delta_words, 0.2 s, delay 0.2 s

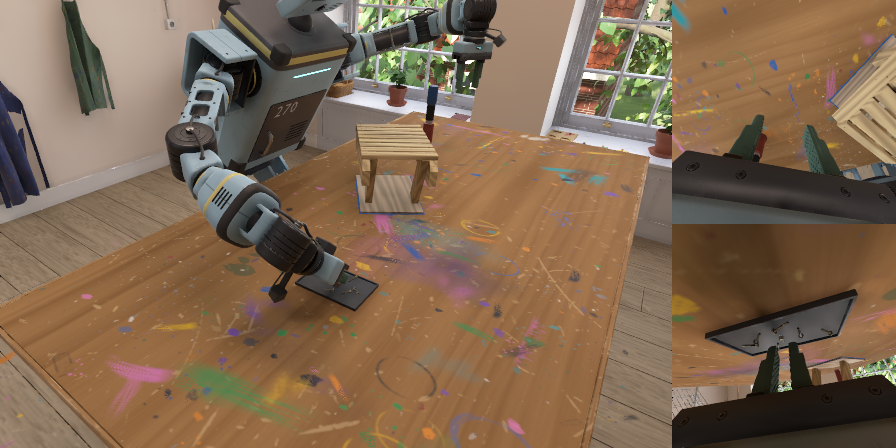R 15 533 708, 45 71 54, -77 0 64, 14. L 406 281 1346, 0 100 -1, -91 0 -42, 52. Base. Camera 563, 1 50 86, 100 -2 0

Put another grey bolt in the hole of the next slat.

R down 7 L right 0 B500500500
